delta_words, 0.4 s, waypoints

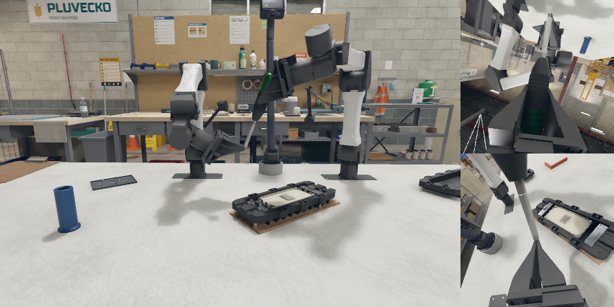R 34 151 749, 86 51 5, -4 17 -98, 2. L 91 11 723, -93 26 28, -27 8 -96, 35. Camera 312, 0 22 98, 100 0 0

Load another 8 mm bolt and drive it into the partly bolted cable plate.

R up 1 tipaway 0 open 15 L down 1 tipaway 0 close 10
